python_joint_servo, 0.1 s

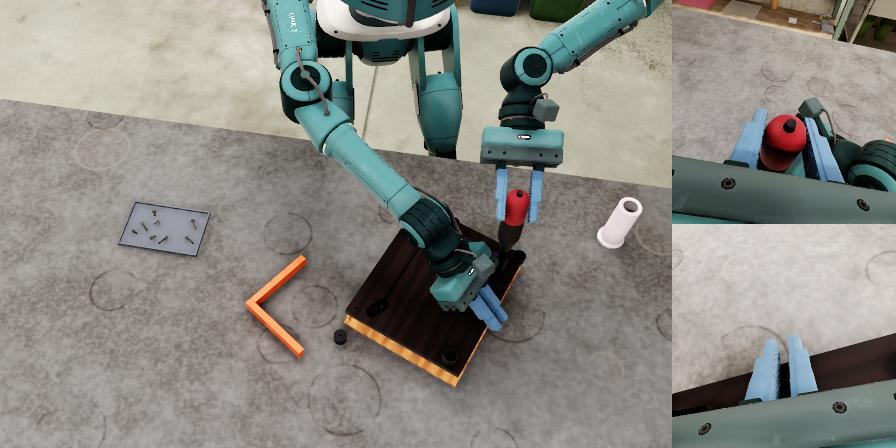R joints 81 0 -89 36 -84 36 -19, 714 69 817, 51 55 -66, 74 -67 2, 10. L joints 118 29 -113 98 -130 50 76, 639 76 1013, 87 -17 -47, -23 -97 -7, 34. Torso joints 263. Base. Camera 1154 -239 1830, -54 6 -84, 10 100 0
right.servo_j([1.415, -0.006, -1.546, 0.627, -1.460, 0.630, -0.325])
right.gripper.move(0.010)
left.servo_j([2.053, 0.498, -1.970, 1.704, -2.267, 0.872, 1.330])
left.gripper.move(0.034)
torso.move(0.263)
base.move(0.000, 0.000, 0.000)

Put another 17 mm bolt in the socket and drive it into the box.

right.servo_j([1.435, 0.030, -1.543, 0.665, -1.459, 0.646, -0.317])
right.gripper.move(0.050)
left.servo_j([2.056, 0.494, -1.974, 1.706, -2.279, 0.880, 1.328])
left.gripper.move(0.010)
